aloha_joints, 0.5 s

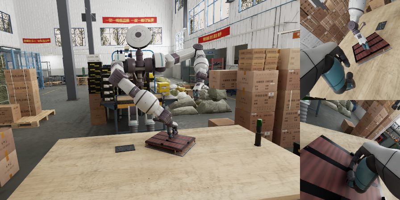R joints 90 2 -128 73 -27 43 74, 512 203 46, -3 10 -99, -71 70 9, 0, tips 24 43 133, 28 69 135, 9 56 78. L joints 53 118 -80 135 109 -13 -38, 330 469 293, 13 0 -99, -82 57 -11, 8, tips 24 -38 133, 26 -79 135, 9 -54 93. Torso joints 567. Base. Camera 1887 -155 630, -97 13 -19, 14 99 -3
[0.917, 2.060, -1.390, 2.355, 1.903, -0.235, -0.663, 0.07, 0.024, -0.038, 0.133, 0.026, -0.079, 0.135, 0.009, -0.054, 0.093, 1.564, 0.038, -2.243, 1.277, -0.477, 0.753, 1.293, 0.00, 0.024, 0.043, 0.133, 0.028, 0.069, 0.135, 0.009, 0.056, 0.078, 0.567, 0.000, 0.000, 0.000]

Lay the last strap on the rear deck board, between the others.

[0.915, 2.060, -1.388, 2.355, 1.901, -0.235, -0.661, 0.07, 0.024, -0.037, 0.134, 0.026, -0.078, 0.135, 0.009, -0.054, 0.092, 1.565, 0.039, -2.242, 1.278, -0.476, 0.754, 1.293, 0.10, 0.024, 0.035, 0.133, 0.026, 0.079, 0.135, 0.009, 0.054, 0.091, 0.567, 0.000, 0.000, 0.000]
